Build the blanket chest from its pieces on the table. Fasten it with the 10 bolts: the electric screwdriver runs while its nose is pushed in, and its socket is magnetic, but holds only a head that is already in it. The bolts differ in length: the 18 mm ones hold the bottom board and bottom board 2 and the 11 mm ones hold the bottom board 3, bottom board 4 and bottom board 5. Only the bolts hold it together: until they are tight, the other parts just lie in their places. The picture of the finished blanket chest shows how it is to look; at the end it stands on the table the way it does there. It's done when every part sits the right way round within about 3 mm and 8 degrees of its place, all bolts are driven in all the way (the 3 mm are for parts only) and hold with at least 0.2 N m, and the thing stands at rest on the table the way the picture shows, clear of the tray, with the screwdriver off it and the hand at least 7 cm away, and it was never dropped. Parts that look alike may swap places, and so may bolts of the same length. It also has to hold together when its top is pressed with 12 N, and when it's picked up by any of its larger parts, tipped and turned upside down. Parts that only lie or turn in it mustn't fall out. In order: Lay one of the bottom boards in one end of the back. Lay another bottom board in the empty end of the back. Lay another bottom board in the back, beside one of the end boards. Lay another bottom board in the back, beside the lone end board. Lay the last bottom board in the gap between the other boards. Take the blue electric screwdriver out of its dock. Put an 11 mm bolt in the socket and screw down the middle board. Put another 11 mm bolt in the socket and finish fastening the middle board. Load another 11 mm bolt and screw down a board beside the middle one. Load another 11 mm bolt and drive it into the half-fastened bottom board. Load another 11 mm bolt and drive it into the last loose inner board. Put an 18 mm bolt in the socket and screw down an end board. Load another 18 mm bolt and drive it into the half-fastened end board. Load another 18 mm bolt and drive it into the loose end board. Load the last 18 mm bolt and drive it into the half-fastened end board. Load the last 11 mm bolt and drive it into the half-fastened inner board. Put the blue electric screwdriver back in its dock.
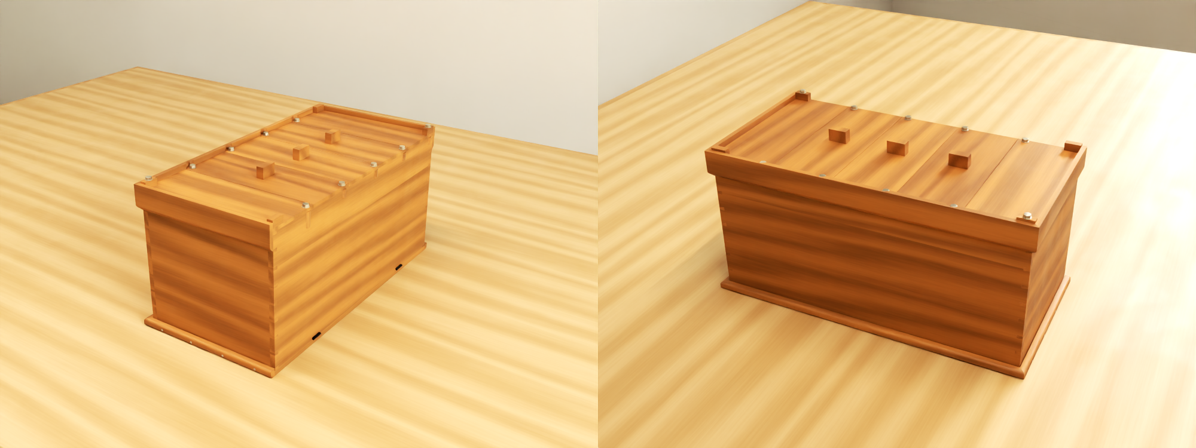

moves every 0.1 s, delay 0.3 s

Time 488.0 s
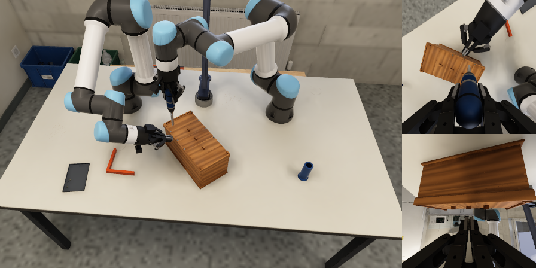C552 R463752438582549529466501594002 L468704449499600499416500554034

R496500497 L492496485
L496497493
hold
L500499500
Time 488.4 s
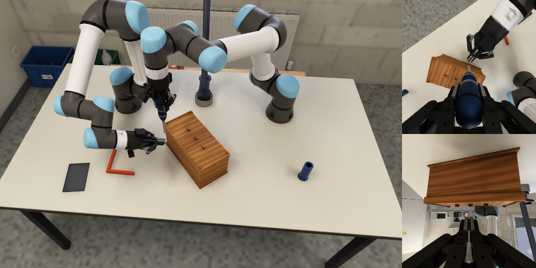C552 R459751435584546530466501594002 L463701437499600499418499557034

hold
hold
R500500500
hold
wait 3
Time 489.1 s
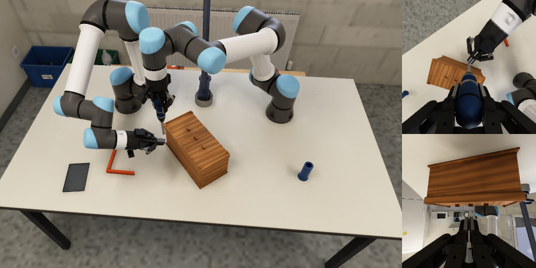C552 R459751435584546530466501594002 L463701437499600499417499556034

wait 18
L500501500
L499505500500499500500
L499507499
L500508499500499500500
L501507499500498500500
L501507499
L500506499499499500500
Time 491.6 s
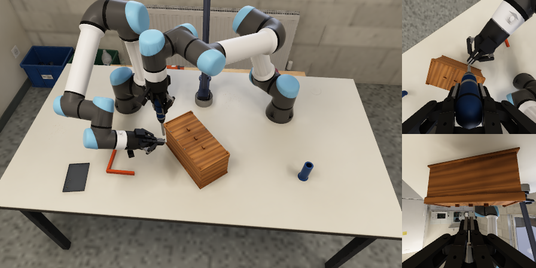C552 R459751435584546530466501594002 L462704437499600499417499556034

L500506500499499500500
L500505500500499500500
L500503500
L500502500
